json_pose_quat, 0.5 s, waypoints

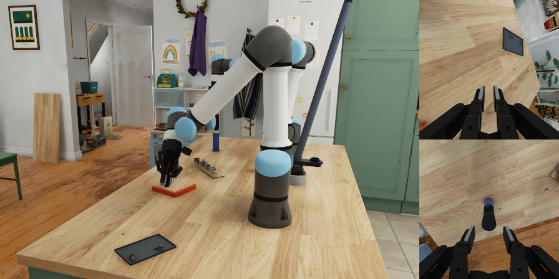R 494 -443 275, 1 0 -100, 35 94 0, 50. L 434 444 111, -9 65 -76, 41 72 56, 15. Camera -59 1540 522, 28 -94 -21, -96 -29 1
{"right": {"position": [0.494, -0.443, 0.275], "rotation": [0.003, 0.176, 0.984, 0.000], "gripper": 0.050}, "left": {"position": [0.434, 0.444, 0.111], "rotation": [0.115, -0.182, -0.920, -0.328], "gripper": 0.015}}

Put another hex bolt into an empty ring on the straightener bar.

{"right": {"position": [0.493, -0.443, 0.275], "rotation": [0.003, 0.177, 0.984, 0.001]}, "left": {"position": [0.434, 0.634, 0.099], "rotation": [0.322, -0.309, -0.865, -0.228]}}
